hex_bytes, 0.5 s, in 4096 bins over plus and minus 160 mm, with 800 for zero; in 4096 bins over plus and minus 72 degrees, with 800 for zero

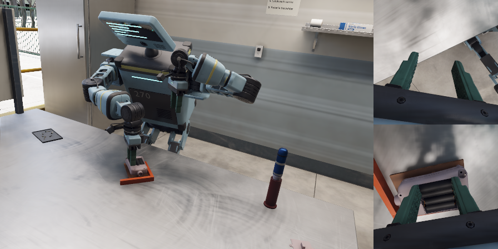R -178 553 1013, 0 100 0, -38 0 92, 48. L -15 341 1114, -1 100 0, -38 0 93, 53. Base. Camera 603, 3 35 94, 100 -10 0

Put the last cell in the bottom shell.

8038038057EF7FD7FF6DF800800800800800800854800800800
